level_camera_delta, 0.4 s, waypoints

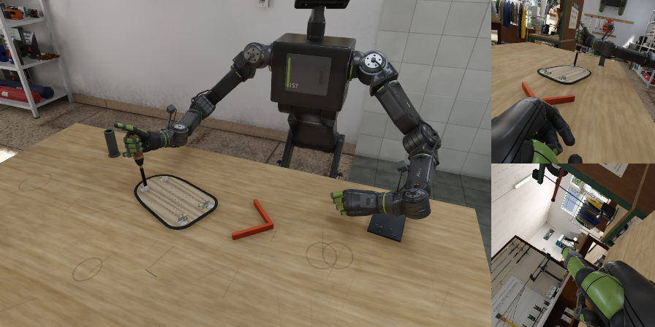R -369 519 915, -13 -17 -98, -99 -5 14, 0, tips 66 95 80, 21 32 67, 6 29 60, -11 27 59, -29 44 73. L 293 655 832, -27 62 74, 96 21 17, 4, tips 18 -33 107, 18 -60 108, 6 -44 74, -10 -40 66, -21 -39 60. Base. Camera 728, 0 54 84, 100 0 0

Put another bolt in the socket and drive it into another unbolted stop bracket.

R502511501498500500500t498500501i500501496m500503499r500503496l500500499 L583515455453516486499t500499500i500501500m500500500r500501499l500500500 B500500500
